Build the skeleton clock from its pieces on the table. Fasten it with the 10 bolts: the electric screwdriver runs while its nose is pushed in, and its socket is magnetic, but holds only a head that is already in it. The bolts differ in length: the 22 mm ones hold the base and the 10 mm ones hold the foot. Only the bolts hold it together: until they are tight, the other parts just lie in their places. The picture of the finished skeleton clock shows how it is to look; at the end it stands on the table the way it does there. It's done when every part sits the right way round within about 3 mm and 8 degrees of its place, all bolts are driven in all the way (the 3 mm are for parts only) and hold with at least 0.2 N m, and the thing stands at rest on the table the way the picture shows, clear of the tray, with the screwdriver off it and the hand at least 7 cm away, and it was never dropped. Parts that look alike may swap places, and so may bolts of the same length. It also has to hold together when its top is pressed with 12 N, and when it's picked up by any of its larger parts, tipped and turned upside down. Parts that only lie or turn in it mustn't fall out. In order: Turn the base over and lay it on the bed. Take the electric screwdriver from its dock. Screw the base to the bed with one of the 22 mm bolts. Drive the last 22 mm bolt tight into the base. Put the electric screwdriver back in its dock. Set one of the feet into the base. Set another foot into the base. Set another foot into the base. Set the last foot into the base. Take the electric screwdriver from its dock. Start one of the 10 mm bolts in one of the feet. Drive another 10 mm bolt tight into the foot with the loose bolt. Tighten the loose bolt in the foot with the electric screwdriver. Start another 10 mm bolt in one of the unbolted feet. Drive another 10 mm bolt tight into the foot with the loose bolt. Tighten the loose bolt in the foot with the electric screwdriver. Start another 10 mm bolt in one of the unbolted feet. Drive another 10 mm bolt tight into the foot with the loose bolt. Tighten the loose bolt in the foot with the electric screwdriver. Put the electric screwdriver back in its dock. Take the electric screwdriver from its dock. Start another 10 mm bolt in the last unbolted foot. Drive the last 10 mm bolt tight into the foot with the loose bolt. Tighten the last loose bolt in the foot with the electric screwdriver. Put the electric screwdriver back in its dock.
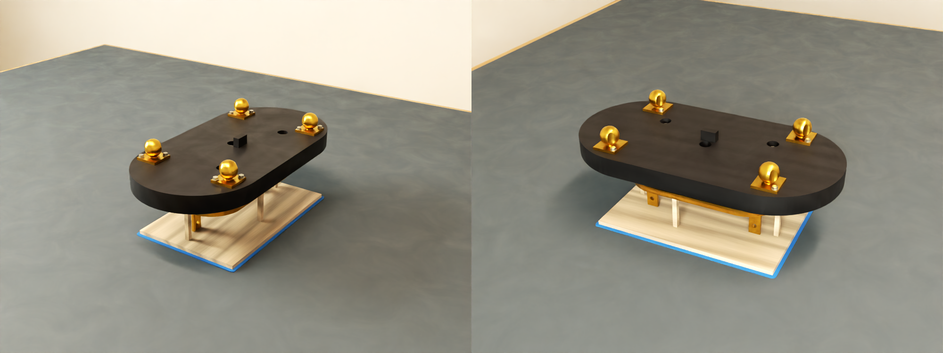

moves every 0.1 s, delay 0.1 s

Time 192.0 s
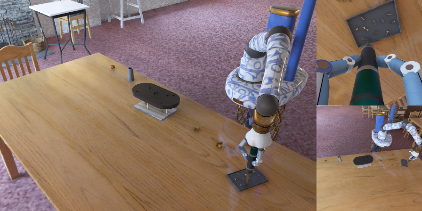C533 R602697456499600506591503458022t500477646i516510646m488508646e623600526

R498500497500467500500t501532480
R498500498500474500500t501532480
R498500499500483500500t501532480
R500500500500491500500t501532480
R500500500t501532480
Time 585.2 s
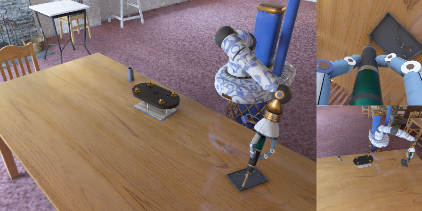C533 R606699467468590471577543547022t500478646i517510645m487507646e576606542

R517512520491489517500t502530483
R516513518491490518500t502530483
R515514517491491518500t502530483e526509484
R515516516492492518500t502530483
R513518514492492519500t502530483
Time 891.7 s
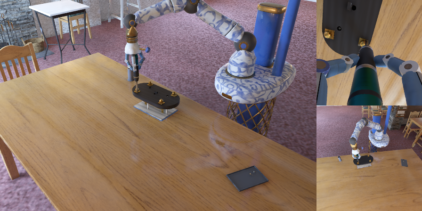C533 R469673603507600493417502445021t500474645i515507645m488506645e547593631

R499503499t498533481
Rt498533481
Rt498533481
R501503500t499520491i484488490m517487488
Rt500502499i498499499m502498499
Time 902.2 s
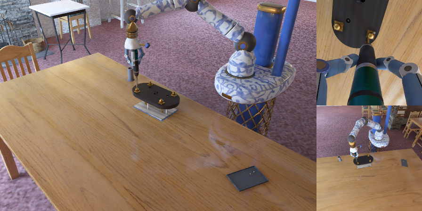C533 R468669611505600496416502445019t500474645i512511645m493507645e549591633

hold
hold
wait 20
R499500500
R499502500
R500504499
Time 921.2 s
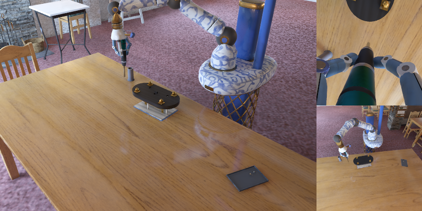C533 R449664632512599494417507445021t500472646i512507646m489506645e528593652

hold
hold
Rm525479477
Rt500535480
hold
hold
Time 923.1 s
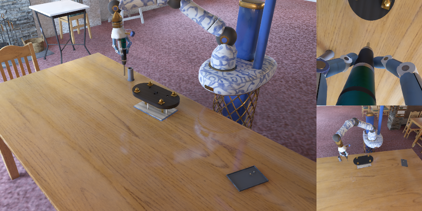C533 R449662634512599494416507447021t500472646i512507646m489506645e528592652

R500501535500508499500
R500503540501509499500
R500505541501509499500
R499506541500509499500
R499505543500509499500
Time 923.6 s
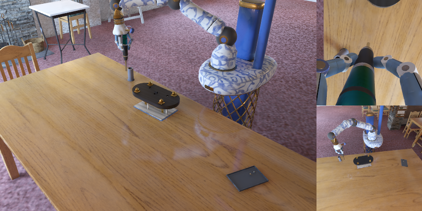C533 R449665655512599493408509461021t500472646i512507646m489506645e529595659

R499505542501509499500
R498505541501510499500
R498504537501509499500
R498504531501507499500
R499503521501504500500
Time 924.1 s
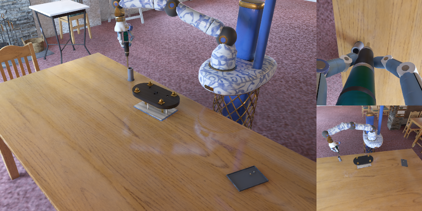C533 R448668679513599491403511477021t500472646i512507646m489506645e526606665

R500502513501502500500
R501500507
R500500502500501500500m523479479
hold
hold
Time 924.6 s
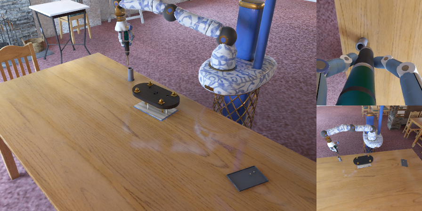C533 R447669684513599490402511481021t500472646i512507646m489506645e523613665

hold
hold
hold
hold
hold
Ri474471472
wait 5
R501499501
R501500504m522479480
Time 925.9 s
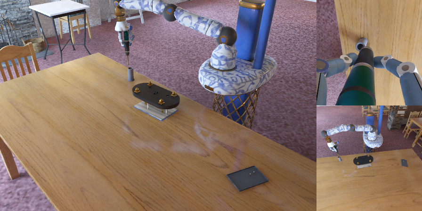C533 R447669684513599490402511481021t500471646i512506646m489505645e523613665

R502500508
R503502512
R504504516
R504509516
R504514513500500499500
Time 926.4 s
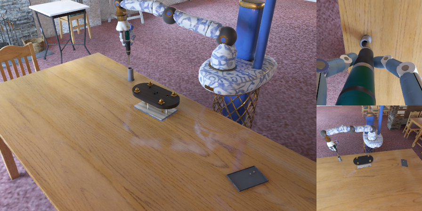C533 R449671690513599490402511481021t500471646i512506646m489505645e522618666

R503520507i473472473
R501525502
R501527501
R501528500
R500526499
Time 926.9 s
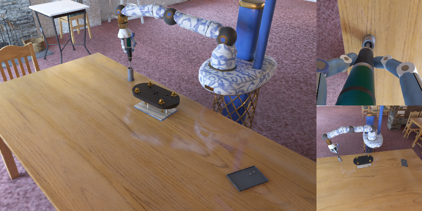C533 R450685693514599490403512481021t500471646i512506646m489505645e524620670

R500522500t500536479
R500517500
R500512500
R500508500
R500507500
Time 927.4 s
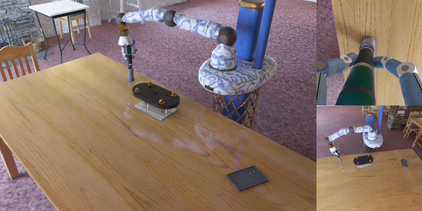C533 R450696693514599490403512481021t500471646i512506646m489505645e524623671

R500506500m522479480
R500505500
R501503500
R501501499i474472473
hold
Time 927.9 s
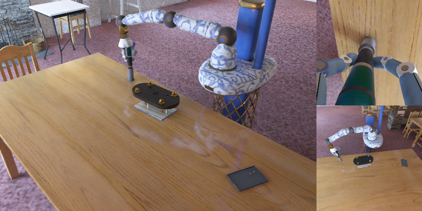C533 R450699693513599490402511481021t500471646i512506646m489505645e524625672

hold
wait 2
R500499500
hold
R500500499t500520492i484486488m512490492
Rt500501500i499500500m501500500
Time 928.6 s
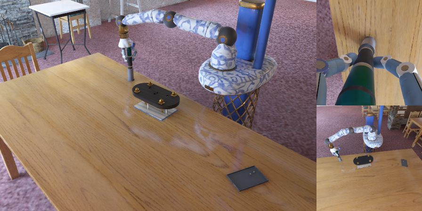C533 R450699693513599490402511481021t500471646i512506646m489505645e524625672

Rt500499500i501500500m499500500
R501500500t500499500i502500500m499501500
Rt500499499i502500499m499501499
Rt500498499i502500499m498501499
R500500500t500492500i512506500m488507500
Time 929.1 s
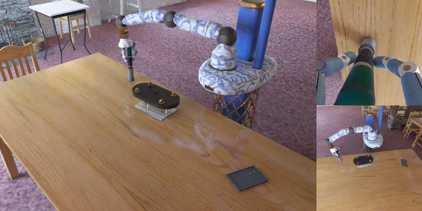C533 R450699693513599490403511481026t500468647i514508646m487507645e524624672

Rt500486500i523513500m479513501
Rt500486500m480513501
Rt500493500i513508500
Rt500499500m494504500
Rt500503500
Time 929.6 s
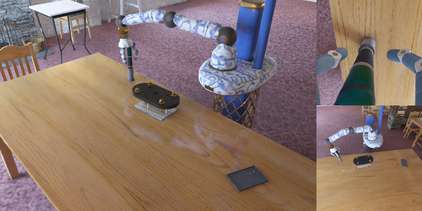C533 R450699693513599490402511481069t500453646i535520646m466520646e524625672

Rt500504500
Rt500504500
Rt500503500
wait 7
R500498500
R500495500
R500488500
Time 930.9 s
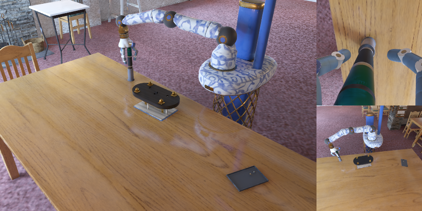C533 R450699693513599490402511481066t500459646i535520646m465520646e524625672

R500479500
R499468500
R500459499
R500457499
R500460500
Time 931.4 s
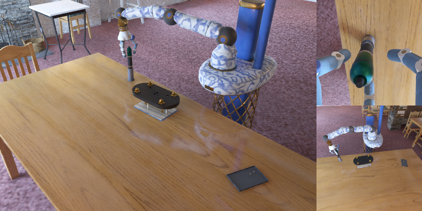C533 R449685693513599490402511481066t500459646i535520646m465520646e524619670

R502466498e491512486
R503481497
hold
R501500500
hold
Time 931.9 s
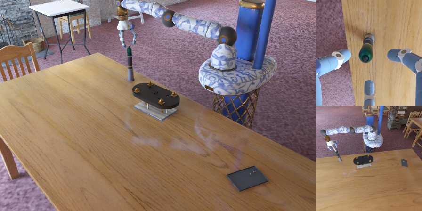C533 R450670693513599490402511481066t500459646i535520646m465520646e521622665

hold
hold
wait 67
R499499500500501501500e503493503
R500497499501502501500e512474512
R503494496502505502500
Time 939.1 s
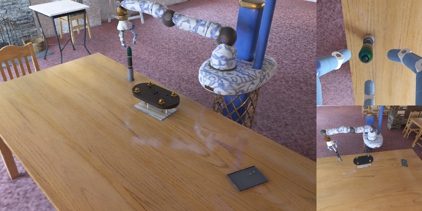C533 R450670693513599490402511482066t500459646i535520646m465520646e522621666

R506491493503509504500
R510493492504512505500
R511494492504512506500
R510495493502511505500
R507497495501508503500
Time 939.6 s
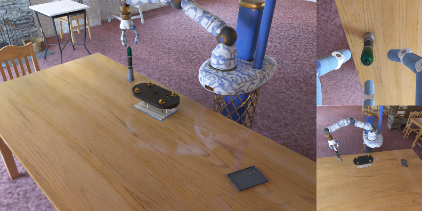C533 R453667690505600496400505499066t500459646i535520646m465520646e535596673

R503500497501504502500
R501500499
hold
hold
hold
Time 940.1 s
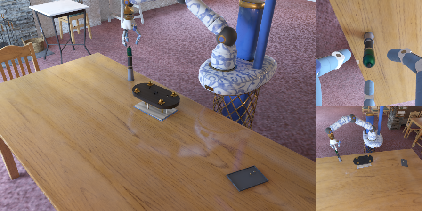C533 R455666689501600497400501507066t500459646i535520646m465520646e539591673

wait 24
R499502502
R497505505500500499500
R494510508
R492516511499500499500
R493522511
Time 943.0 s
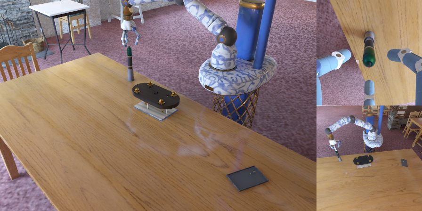C533 R453669691502600497400502507066t500459646i535520646m465520646e537594673

R495527508
R497531504
R499533501
R500531500
R500527500
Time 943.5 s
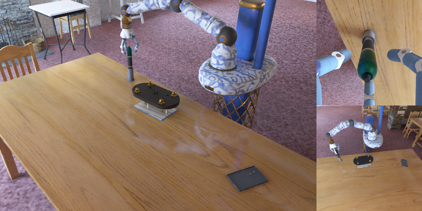C533 R451684695503600496400503507066t500459646i535520646m465520646e533604675

R500520501
R501513501
R501506501
hold
R500500500
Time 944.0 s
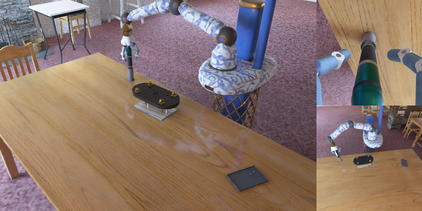C533 R451694695503600496400503507066t500459646i535520646m465520646e532608676

hold
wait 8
R500502500
R500504500
R500505500
R500506500
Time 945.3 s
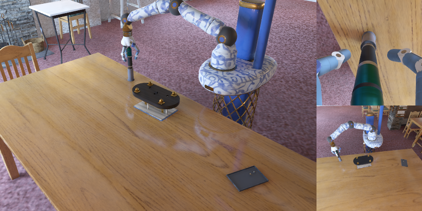C533 R451695695502600496400503507066t500459646i535520646m465520646e531608676

R500506500
R500505500
R501504500
R501503500
R500503500
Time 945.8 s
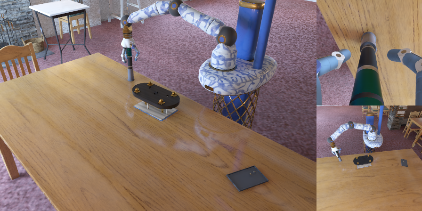C533 R451698695502600496400503507066t500459646i535520646m465520646e531609676

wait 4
Rt500501500m501500500
Rt500505500i496498500m504498500
hold
Rt500505500m504498500
Rt500505500i496498500m504498500
Rt500505500i496498500m504498500
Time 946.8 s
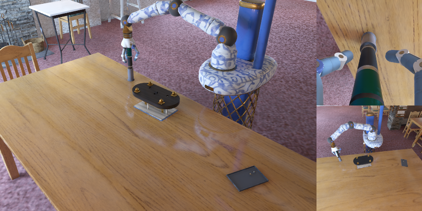C533 R451698695502600496400503507058t500463646i532519646m468519646e531609676

Rt500505500i496498500m504498500
Rt500505500i497498500m504498500
Rt500505500i497498500m503498500
Rt500505500i497498500m503498500
Rt500505500i497498500m503498500
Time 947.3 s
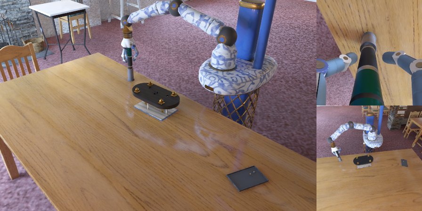C533 R451698695502600496400503507045t500471646i527516646m473516646e531609676

Rt500505500i497498500m503498500
Rt500502500i497498500m503498500
Rt500499500i497498501m503498501
Ri497498501m503498501
Ri496498500m504498500
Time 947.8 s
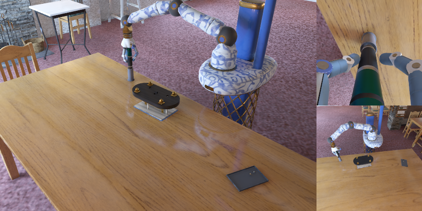C533 R451698695502600496400503507036t500474647i523513646m477513646e531609676

Ri495497500m505497500
Ri495497500m505497500
Ri495497500m505497500
Ri499499500m505497500
Rm505497500
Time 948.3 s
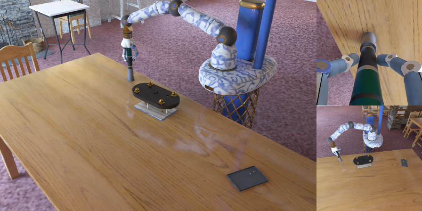C533 R451698695502600496400503507029t500473647i518511647m483510647e531609676

Rt500502500i496498499m503498499
Rt500515494i480489489m518490489
Rt500526487i467481477m530482476
Rt500532481i462478467m537479466
Rt500531482m536479467
Rm535479468
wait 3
Ri464477468
R501501500
R501498500
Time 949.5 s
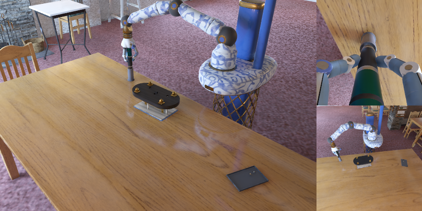C533 R451698695502600496400503507022t500476646i516510646m488508646e531609676

R501492500
R501481500
R500471499
R499468499
R500467500
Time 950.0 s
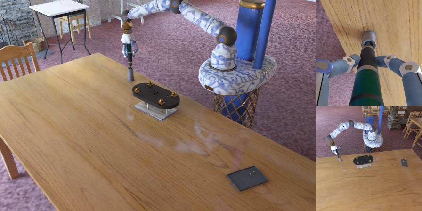C533 R451689695502600496400502507022t500476646i516510646m488508646e532606676

R501465500
R501464500
R500467500499500499500
R499471501
R499480501
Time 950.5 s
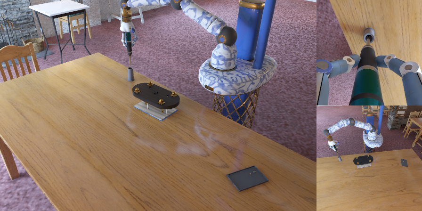C533 R451671695503600495400503507022t500476646i516510646m488508646e534599673

R500487500m534478469
R500494500
hold
hold
hold
hold
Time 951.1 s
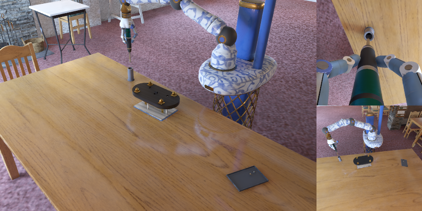C533 R451666696503600495400503507022t500476646i516510646m488508646e533599672

hold
hold
hold
hold
hold
hold
Rm533478469
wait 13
Ri464477467
hold
hold
hold
B500502500
Ri464476467 B499511500
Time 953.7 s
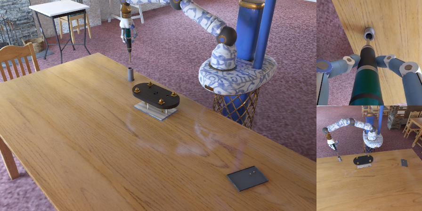C533 R451667696503600495400503507022t500476646i515510646m487508646e533599672

B499523500
B498534500
B498542499
B498546499
Rm533478470 B498545500
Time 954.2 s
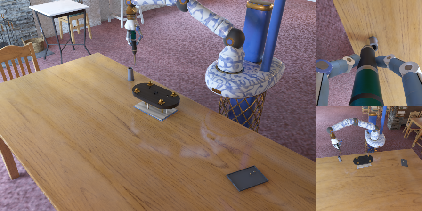C533 R462667686503600495400503507022t500476646i515510646m487508646e544599662

B498541500
B498533499
R500499501 B499522499
R500499501499500500500 B499509500
hold
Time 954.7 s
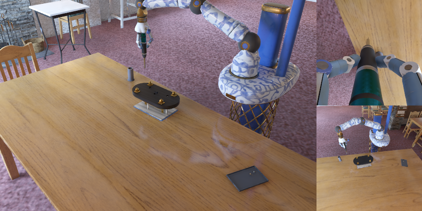C533 R477666673503600495400503507022t500476646i515510646m487508646e559599649

hold
hold
hold
hold
hold
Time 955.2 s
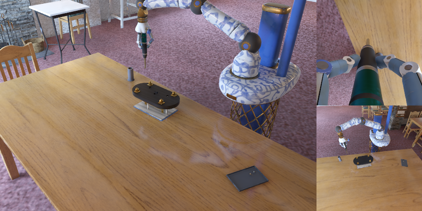C533 R477666673503600495400503507022t500476646i515510646m487508646e559599649

Ri465476467
hold
hold
hold
hold
Rt499531482
Rt499531482
Rt499531482
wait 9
Rt499531481
Rt499531481
Rt499531481
Rt499531482
Rt499531482
Rt499531482
Rt499531482
Rt499531482m533478471
Rt499531482
Rt499531482
Rt499531482
Rt499531482i465476468
Rt499531482
Rt499531482
Rt499531482
Rt499531482
R501497499t499531482
R502495496500499500500t499531482
R507494490500497500500t499531482
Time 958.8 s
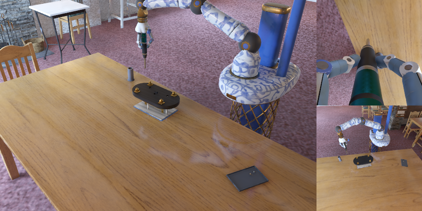C533 R477666673503600495400503507022t500476646i515509646m487508646e559599649

R512493482500495500500t499531482
R518494471500493500500t499531482
R523496461500490500500t499531481
R526496457500489500500t499531481
R527496458499489500500t499531481
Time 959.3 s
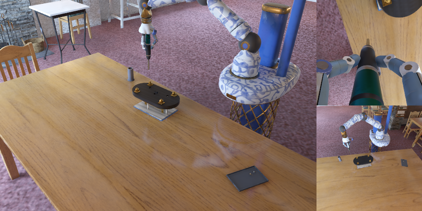C533 R484664659503600496400503495022t500476646i515509646m487508646e568585646

R527497459499488499500t499531482e521476490
R527498458500488499500t499531482m532478471
R527498457500489499500t499531482
R527499454499488499500t499531481
R527499454499488499500t499531481
